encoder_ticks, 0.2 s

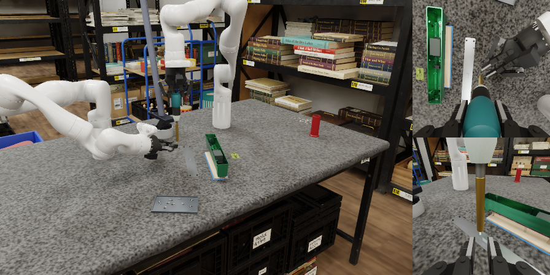R joints -54 79 -57 120 -6 38 122, 330 -147 99, -25 91 -32, 96 26 0, 17. L joints 33 38 -50 72 28 82 -59, 319 -112 273, 0 0 -100, -37 -93 0, 37. Camera 1412 -773 628, -75 55 -37, 59 81 1
1434,2950,1405,3416,1984,2485,3436,17,2429,2477,1481,2871,2366,2982,1379,37

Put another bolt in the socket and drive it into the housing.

1441,2891,1395,3355,2013,2575,3430,17,2417,2476,1481,2855,2365,2997,1403,27
